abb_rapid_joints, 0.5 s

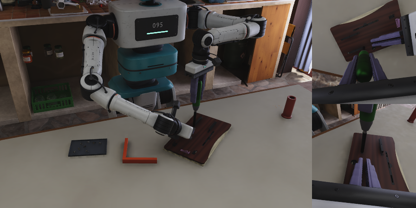R joints 62 22 -85 66 -54 68 -94, 417 38 32, -41 71 -57, 87 50 0, 9. L joints 94 29 -90 113 -86 90 104, 380 79 162, 0 0 -100, 34 -94 0, 32. Torso joints 337. Base. Camera 1269 -531 774, -77 37 -52, 42 91 2
T_ROB_R: MoveAbsJ [62.2,22.1,-85.0,66.4,-53.5,68.3,-93.9], vmax, fine, tool0;
T_ROB_R: g_MoveTo 9.4;
T_ROB_L: MoveAbsJ [93.7,29.2,-90.4,113.2,-86.4,90.2,103.8], vmax, fine, tool0;
T_ROB_L: g_MoveTo 32.2;
Set_torso [336.9];
Set_base [0.0,0.0,0.0];

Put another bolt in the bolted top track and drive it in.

T_ROB_R: MoveAbsJ [62.2,22.0,-85.1,66.3,-53.6,68.3,-93.8], vmax, fine, tool0;
T_ROB_R: g_MoveTo 9.7;
T_ROB_L: MoveAbsJ [93.4,29.2,-90.7,113.3,-86.9,89.9,103.9], vmax, fine, tool0;
T_ROB_L: g_MoveTo 0.3;
Set_base [0.0,0.1,0.0];
